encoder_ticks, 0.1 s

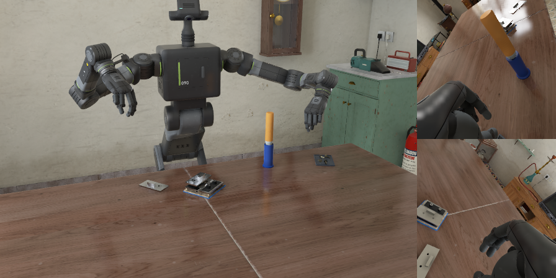R joints 62 59 -23 94 80 -93 -9, 501 -366 312, 1 0 -100, 85 52 1, 30, tips 15 24 124, 24 69 125, 7 69 125, -10 40 66, -21 39 60. L joints 40 65 -25 86 97 -78 -50, 470 407 153, 0 -1 -100, -55 84 0, 6, tips 15 -31 124, 16 -61 125, 6 -44 74, -10 -40 65, -21 -40 58. Torso joints 277. Base. Camera 1864 -495 671, -90 29 -33, 31 95 -2
2756,2714,1782,3120,2957,995,1950,30,15,24,124,24,69,125,7,69,125,-10,40,66,-21,39,60,2504,2790,1763,3022,3157,1160,1475,6,15,-31,124,16,-61,125,6,-44,74,-10,-40,65,-21,-40,58,277,0,0,2048

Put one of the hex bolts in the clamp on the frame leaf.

2757,2713,1781,3119,2957,994,1950,29,15,24,124,24,69,125,7,69,125,-10,40,65,-21,39,60,2499,2767,1756,2923,3171,1126,1322,7,15,-30,124,15,-62,125,7,-44,74,-10,-40,66,-21,-40,60,277,0,0,2048
